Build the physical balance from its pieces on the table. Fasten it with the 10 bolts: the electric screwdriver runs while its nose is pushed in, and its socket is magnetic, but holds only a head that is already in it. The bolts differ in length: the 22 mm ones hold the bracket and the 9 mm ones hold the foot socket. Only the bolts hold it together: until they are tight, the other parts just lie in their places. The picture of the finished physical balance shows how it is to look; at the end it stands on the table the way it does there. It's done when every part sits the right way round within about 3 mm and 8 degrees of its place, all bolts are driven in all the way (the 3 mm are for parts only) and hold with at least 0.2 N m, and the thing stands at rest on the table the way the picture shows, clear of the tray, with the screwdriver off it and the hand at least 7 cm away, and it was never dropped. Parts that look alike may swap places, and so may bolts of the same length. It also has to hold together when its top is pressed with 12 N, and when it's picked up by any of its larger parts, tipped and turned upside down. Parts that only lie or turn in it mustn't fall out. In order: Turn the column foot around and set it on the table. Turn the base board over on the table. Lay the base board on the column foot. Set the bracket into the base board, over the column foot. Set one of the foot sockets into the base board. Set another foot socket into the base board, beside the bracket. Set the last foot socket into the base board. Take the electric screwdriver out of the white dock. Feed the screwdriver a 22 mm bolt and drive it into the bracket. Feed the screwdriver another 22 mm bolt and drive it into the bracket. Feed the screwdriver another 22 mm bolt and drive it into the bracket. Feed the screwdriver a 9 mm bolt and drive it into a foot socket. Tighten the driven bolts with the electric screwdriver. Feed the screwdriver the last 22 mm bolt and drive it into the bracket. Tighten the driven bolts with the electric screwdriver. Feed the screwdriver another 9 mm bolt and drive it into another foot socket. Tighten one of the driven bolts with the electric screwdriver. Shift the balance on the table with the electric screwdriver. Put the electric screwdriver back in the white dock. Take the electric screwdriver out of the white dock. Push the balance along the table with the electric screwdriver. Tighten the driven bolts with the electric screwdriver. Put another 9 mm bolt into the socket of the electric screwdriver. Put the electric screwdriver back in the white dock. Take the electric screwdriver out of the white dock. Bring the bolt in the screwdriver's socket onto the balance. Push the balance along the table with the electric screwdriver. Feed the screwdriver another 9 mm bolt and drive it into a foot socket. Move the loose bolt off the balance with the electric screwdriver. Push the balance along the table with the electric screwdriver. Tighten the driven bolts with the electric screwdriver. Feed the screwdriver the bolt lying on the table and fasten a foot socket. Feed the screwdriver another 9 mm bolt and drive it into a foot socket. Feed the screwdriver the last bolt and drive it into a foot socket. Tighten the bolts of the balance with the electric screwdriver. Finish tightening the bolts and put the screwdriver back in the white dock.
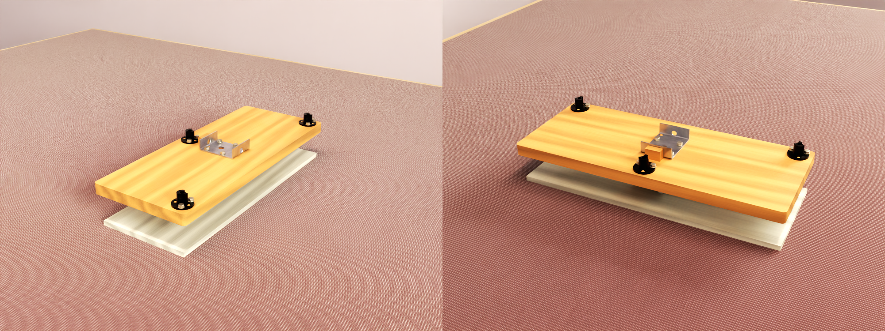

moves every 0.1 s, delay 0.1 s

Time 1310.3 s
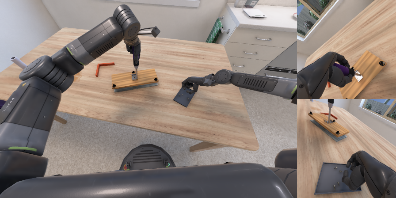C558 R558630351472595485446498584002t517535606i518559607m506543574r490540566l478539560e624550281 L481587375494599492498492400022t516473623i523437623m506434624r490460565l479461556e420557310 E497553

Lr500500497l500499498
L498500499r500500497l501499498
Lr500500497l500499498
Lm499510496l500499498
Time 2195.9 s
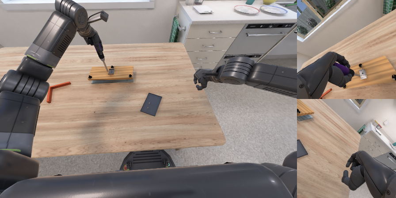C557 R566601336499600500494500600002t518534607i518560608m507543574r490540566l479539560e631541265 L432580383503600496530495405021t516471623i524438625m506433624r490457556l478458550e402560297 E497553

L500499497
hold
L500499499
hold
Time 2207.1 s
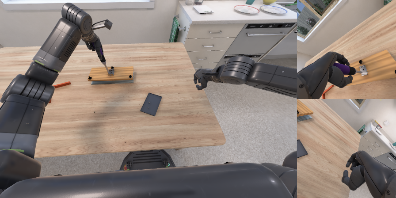C557 R566601336499600500494500600002t518534607i518560608m507543574r490540566l479539560e631541266 L431586380497600491529492405032t515476624i524429625m506429625r490460567l479460559e404564297 E497553

L499503499t500498500i500501500m500501500r500500499
Lt500501501
hold
Lt499501501
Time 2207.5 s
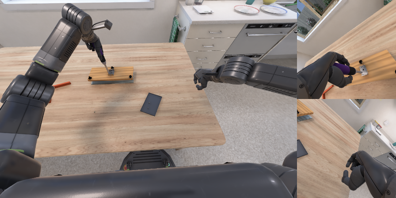C557 R566601336499600500494500600002t518534607i518560608m507543574r490540566l479539560e631541266 L431586380497600491529492405032t515477624i524430625m506430625r490460566l479460559e404564297 E497553

hold
hold
hold
L499501498
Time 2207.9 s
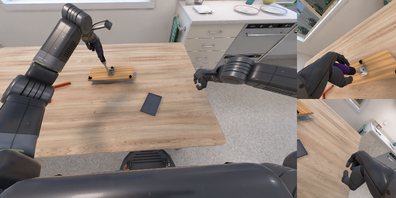C557 R566601336499600500494500600002t518534607i518560608m507543574r490540566l479539560e631541266 L431586380497600491529492405033t515478625i524430625m506430625r490460566l479460559e404564297 E497553

hold
Lt500498499
Lt500497499
L500501498i500502500m500501500
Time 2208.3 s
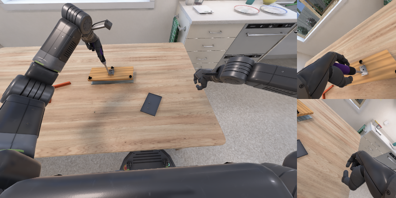C557 R566601336499600500494500600002t518534607i518560608m507543574r490540566l479539560e631541266 L431586380497600491529492405033t515477624i524430625m506430625r490460566l479460559e404564297 E497553

Lt500500501i500505500m500504500
Lt500501500i499500500
Lm500504500
Lt501490498i499505499m500502499r500500499
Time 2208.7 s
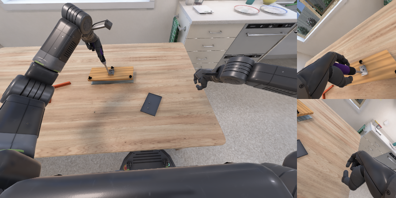C557 R566601336499600500494500600002t518534607i518560608m507543574r490540566l479539560e631541266 L431586380496600491529492405032t515478624i524430626m506432625r490460566l479460559e404564297 E497553

Lt501480496i499511498m500506498r500500497l500500497
Lt502474492i499515496m500511495
Lt501480493m500512495r500500497
Lr500500497l501500498
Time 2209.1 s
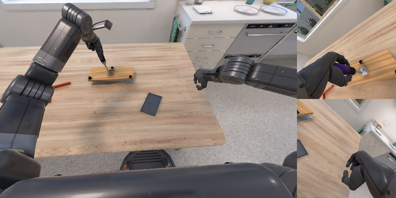C557 R566601336499600500494500600002t518534607i518560608m507543574r490540566l479539560e631541266 L431586380496600491529493405023t516471623i524432625m506433625r490460563l479460557e404564296 E497553

Lt501481494l501499498
Lr500500497l501499498e510514502
L498501498499500499500l500500498
L495501498499500496500m500510496r500499497l500500498
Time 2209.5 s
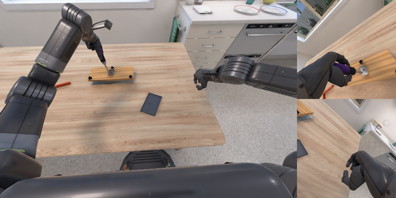C557 R566601336499600500494500600002t518534607i518560608m507543574r490540566l479539560e631541266 L431586380496600491529493405023t516471623i524432625m506433624r490460560l479459554e405566297 E497553

L490500497500500494500l500500498
L486501497500500491500r500499498l500499498
L484501497500500489500
L483502498500500488500r499499499
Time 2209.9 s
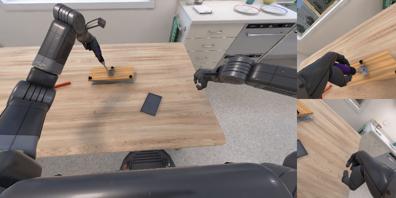C557 R566601336499600500494500600002t518534607i518560608m507543574r490540566l479539560e631541265 L427586380505600492529490405023t516471623i524432625m506434624r490459557l479459552e403568295 E497553

L483502498500500489500l500499499
L484503498500500489500r500499499
L484504498500500489500r500499499
L484504498500500489500r500499499
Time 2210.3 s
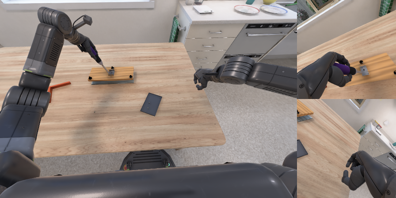C557 R566601336499600500494500600002t518534607i518560608m507543574r490540566l479539560e631541265 L421587379523597492527486405023t516471623i524432625m507434624r490458556l478458551e398571291 E497553

L485504498500500490500
L486504498500500490500
L489501498500500492500
L493497498
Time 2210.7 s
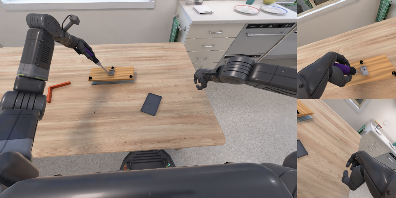C557 R566601336499600500494500600002t518534607i518560608m507543574r490540566l479539560e631541266 L417588379535593492525483405023t516471623i524432625m507434624r490457556l478458551e396572289 E497553

L496491499500500499500
L497484499
L498481499
L499482499
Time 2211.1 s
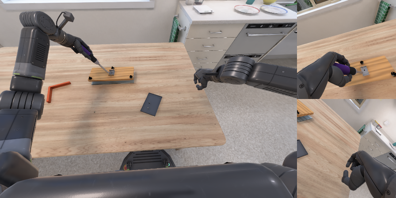C557 R566601336499600500494500600002t518534607i518560608m507543574r490540566l479539560e631541265 L415584379537593492524482405023t516472623i524432625m507434624r490457556l478458551e396570289 E497553

L500486499
hold
L500496499
hold
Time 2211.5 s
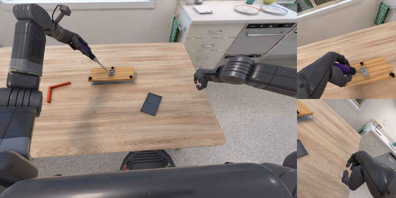C557 R566601336499600500494500600002t518534607i518560608m507543574r490540566l479539560e631541265 L415581379537593492524482405023t516472623i524432625m507434624r490457556l478458551e396569290 E497553

hold
hold
hold
hold
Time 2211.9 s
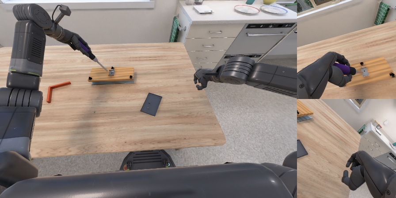C557 R566601336499600500494500600002t518534607i518560608m507543574r490540566l479539560e631541265 L415581379537593492524482405023t516472623i524432625m507434624r490457556l478458551e396569290 E497553

hold
hold
Lt502480494
hold
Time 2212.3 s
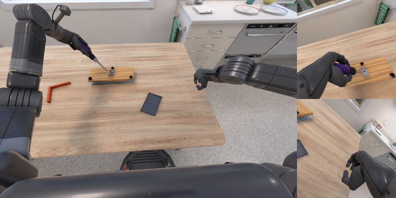C557 R566601336499600500494500600002t518534607i518560608m507543574r490540566l479539560e631541265 L415581379537593492524482405023t516472623i524432625m507434624r490457556l478458551e396569290 E497553

hold
hold
hold
hold
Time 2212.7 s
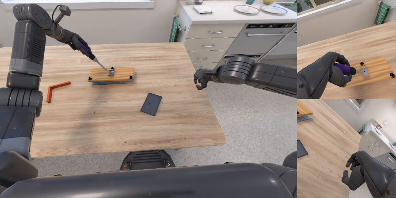C557 R566601336499600500494500600002t518534607i518560608m507543574r490540566l479539560e631541265 L415581379537593492524482405023t516472624i524433625m507434624r490457556l478458551e396569290 E497553

hold
hold
hold
Li497513496
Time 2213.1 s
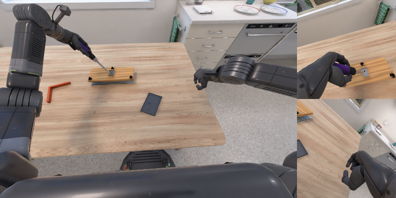C557 R566601336499600500494500600002t518534607i518560608m507543574r490540566l479539560e631541265 L415581379537593492524482405023t516472624i524433625m507434624r490457556l478458551e396569290 E497553

hold
hold
hold
hold
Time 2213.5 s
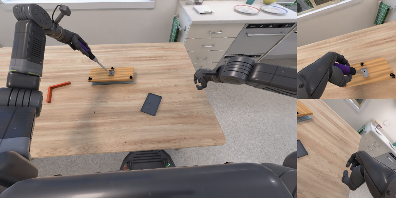C557 R566601336499600500494500600002t518534607i518560608m507543574r490540566l479539560e631541265 L415581379537593492524482405023t516472624i523432625m506434624r490457556l478458551e396569290 E497553

hold
hold
hold
hold
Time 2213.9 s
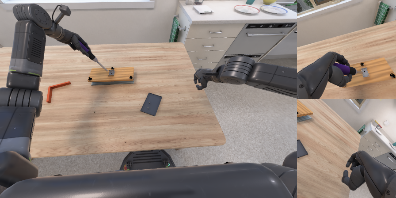C557 R566601336499600500494500600002t518534607i518560608m507543574r490540566l479539560e631541265 L415581379537593492524482405023t516472624i523432625m506434624r490457556l478458551e396569290 E497553

Li499513496
hold
hold
hold
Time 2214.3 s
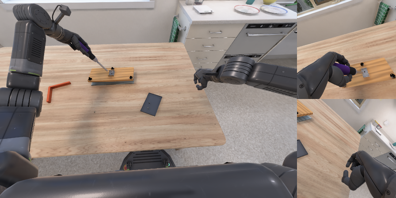C557 R566601336499600500494500600002t518534607i518560608m507543574r490540566l479539560e631541265 L415581379537593492524482405023t516472624i524433625m506434624r490457556l478458551e396569290 E497553

hold
hold
hold
hold
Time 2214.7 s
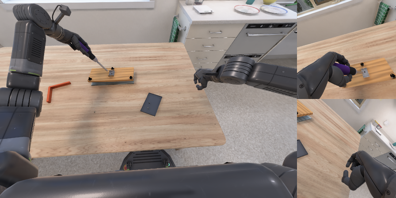C557 R566601336499600500494500600002t518534607i518560608m507543574r490540566l479539560e631541265 L415581379537593492524482405023t516472624i524433625m506434624r490457556l478458551e396569290 E497553

hold
hold
hold
hold
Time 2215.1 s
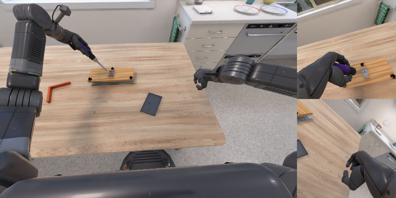C557 R566601336499600500494500600002t518534607i518560608m507543574r490540566l479539560e631541265 L415581379537593492524482405023t516472624i524433625m506434624r490457556l478458551e396569290 E497553

hold
hold
hold
L501498499500501500500
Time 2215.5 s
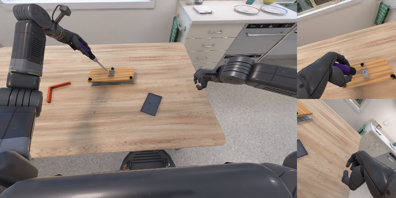C557 R566601336499600500494500600002t518534607i518560608m507543574r490540566l479539560e631541265 L415581379537593492524482405023t516472624i524433625m506434624r490457556l478458551e396569290 E497553

L506497498500501501500i498513496
L514496496501502503500
L525495493501504505500
L536494491501505507500
